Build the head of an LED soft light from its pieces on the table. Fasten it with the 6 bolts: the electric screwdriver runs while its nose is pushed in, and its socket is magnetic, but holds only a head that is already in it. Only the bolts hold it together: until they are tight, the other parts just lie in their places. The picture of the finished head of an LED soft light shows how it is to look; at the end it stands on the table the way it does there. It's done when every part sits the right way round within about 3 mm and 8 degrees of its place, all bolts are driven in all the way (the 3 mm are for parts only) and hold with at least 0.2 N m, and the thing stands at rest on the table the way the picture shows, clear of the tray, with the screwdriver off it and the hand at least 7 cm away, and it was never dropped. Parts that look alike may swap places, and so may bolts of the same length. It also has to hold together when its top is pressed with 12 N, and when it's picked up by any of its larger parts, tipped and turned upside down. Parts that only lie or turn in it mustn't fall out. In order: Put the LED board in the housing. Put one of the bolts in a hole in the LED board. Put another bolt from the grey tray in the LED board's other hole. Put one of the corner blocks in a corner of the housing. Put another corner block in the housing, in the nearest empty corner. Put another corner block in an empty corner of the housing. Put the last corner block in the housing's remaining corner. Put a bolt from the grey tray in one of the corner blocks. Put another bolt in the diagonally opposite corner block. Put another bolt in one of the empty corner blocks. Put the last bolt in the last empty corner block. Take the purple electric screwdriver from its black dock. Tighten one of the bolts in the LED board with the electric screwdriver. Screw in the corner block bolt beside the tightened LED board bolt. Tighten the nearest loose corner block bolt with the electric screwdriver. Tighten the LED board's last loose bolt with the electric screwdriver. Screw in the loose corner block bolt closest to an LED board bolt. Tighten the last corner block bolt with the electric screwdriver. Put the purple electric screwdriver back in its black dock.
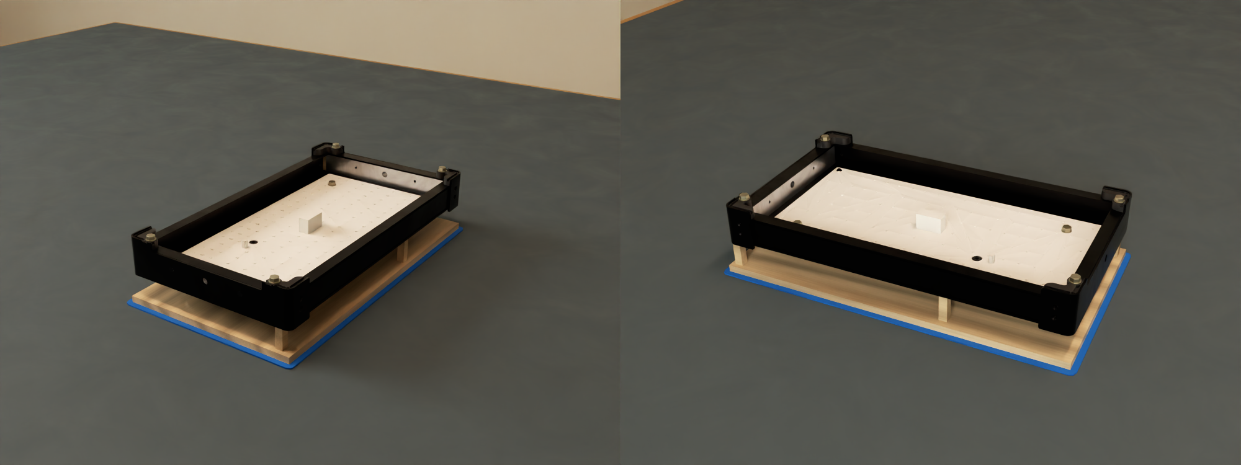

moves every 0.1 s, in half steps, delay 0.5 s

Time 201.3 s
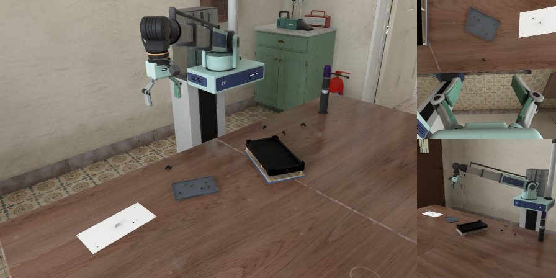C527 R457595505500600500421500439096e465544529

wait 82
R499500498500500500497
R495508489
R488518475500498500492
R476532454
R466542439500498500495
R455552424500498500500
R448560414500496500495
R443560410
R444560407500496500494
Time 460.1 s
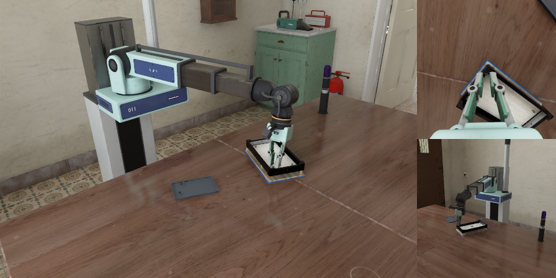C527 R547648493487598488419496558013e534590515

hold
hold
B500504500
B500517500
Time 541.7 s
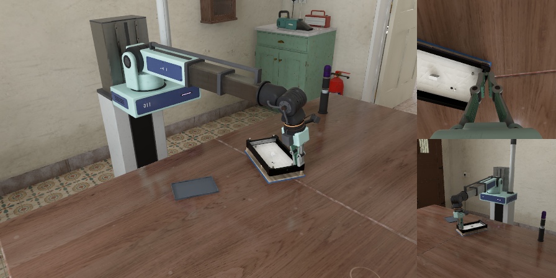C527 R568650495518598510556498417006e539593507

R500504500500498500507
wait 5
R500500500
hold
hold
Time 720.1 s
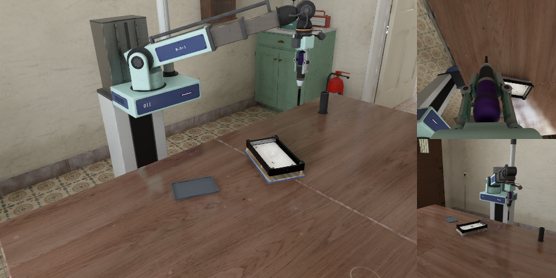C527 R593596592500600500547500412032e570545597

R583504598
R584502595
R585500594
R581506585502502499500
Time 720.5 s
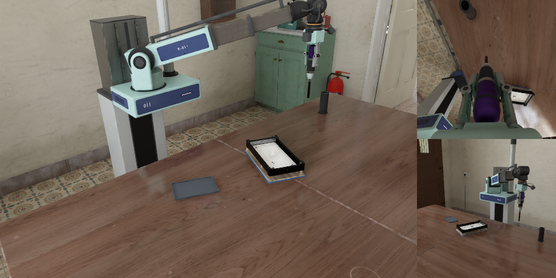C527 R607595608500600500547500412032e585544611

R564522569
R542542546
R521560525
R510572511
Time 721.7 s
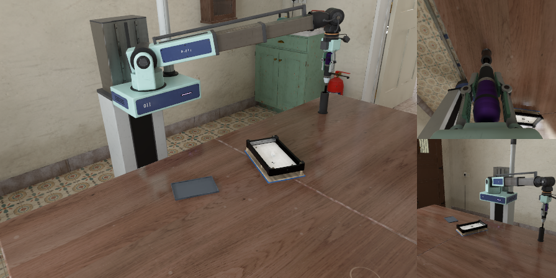C527 R633614637500600500546500411032e608561634

hold
hold
hold
hold
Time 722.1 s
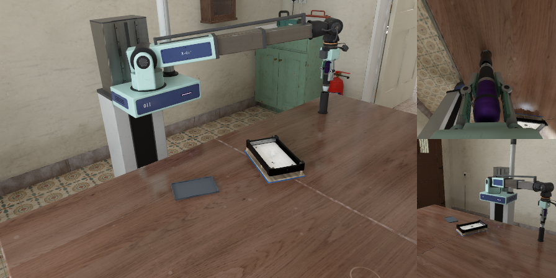C527 R633622637500600500546500411032e608567634

R498500501
R498504501
R499508503
R499508503
R498508501
R498508501
R498506501
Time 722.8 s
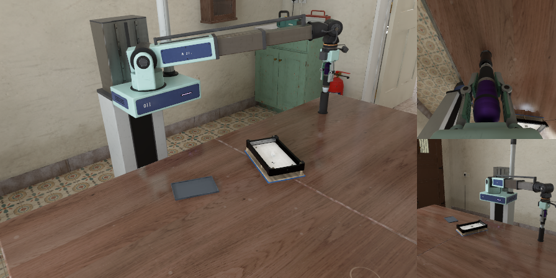C527 R633623637500600500546500411032e608568634

R501504502
R501502502
R500502500
R500502500
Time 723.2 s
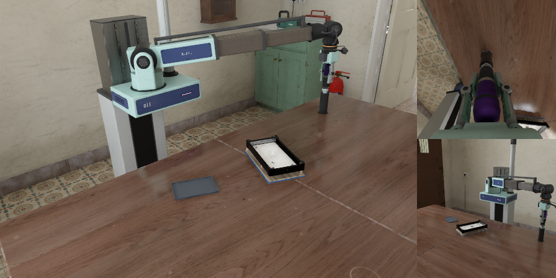C527 R633624637500600500546500411032e608569634

hold
hold
hold
hold
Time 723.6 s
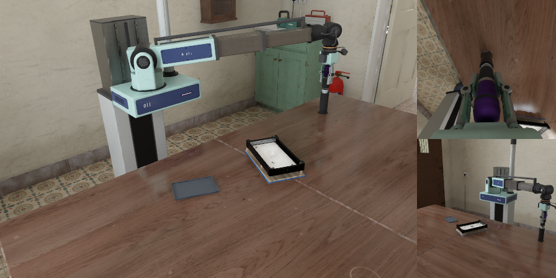C527 R633626637500600500546500411032e608570634

hold
hold
R501504502500498500525
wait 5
R499494498
R497480499
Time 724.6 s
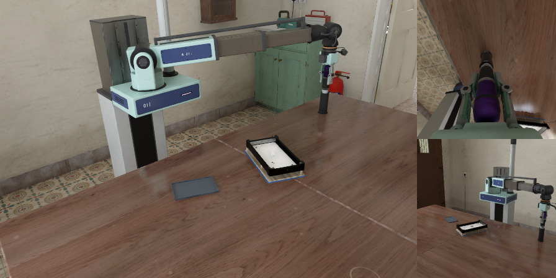C527 R633626637500600500547500412040e608571635

R497458499
R500434500
R502414499
R500404500
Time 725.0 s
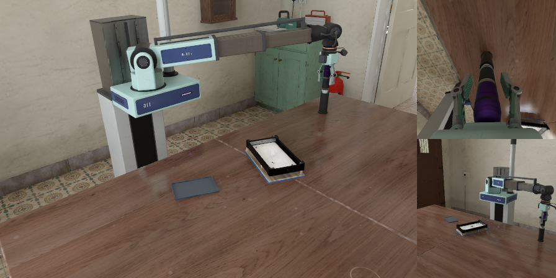C527 R633626637500600500547500412058e608571634

R500404500
R498414501
R498428501
R498446501
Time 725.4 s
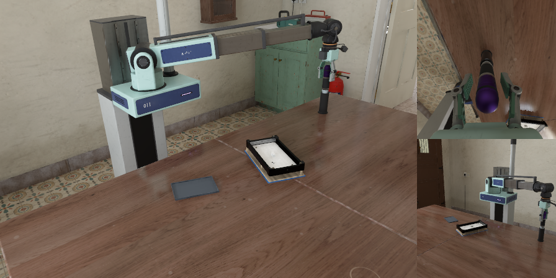C527 R633618637500600500547500412058e608562634

R500462500
R500480500
hold
hold
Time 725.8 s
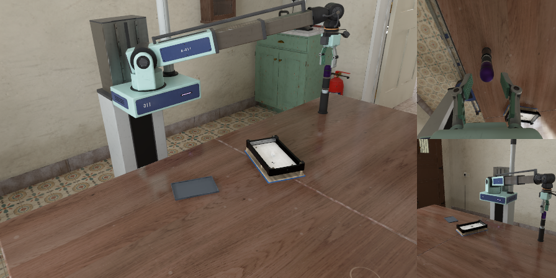C527 R633602637501600500547500412058e608548634

hold
hold
hold
hold
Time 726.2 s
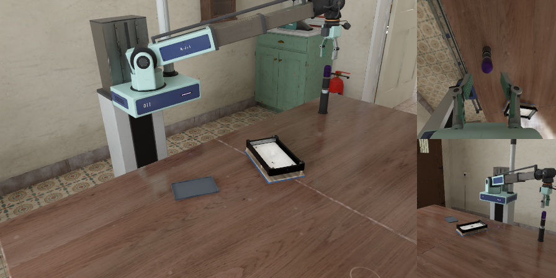C527 R633596637500600500547500412058e608544634

hold
hold
hold
hold
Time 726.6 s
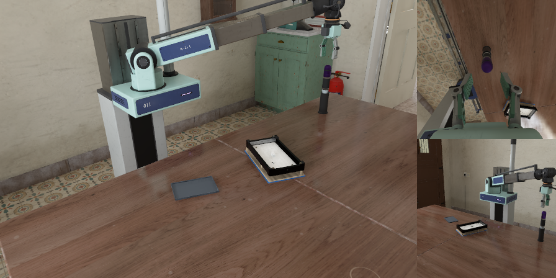C527 R632596637500600500547500412058e608544634

hold
hold
hold
hold
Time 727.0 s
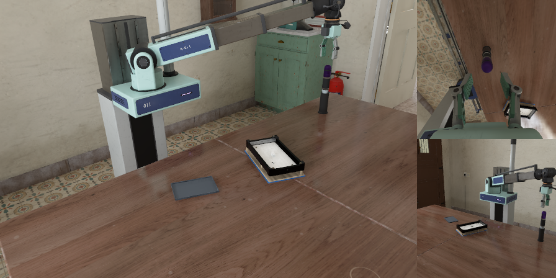C527 R632596637500600500547500412058e608544634

done
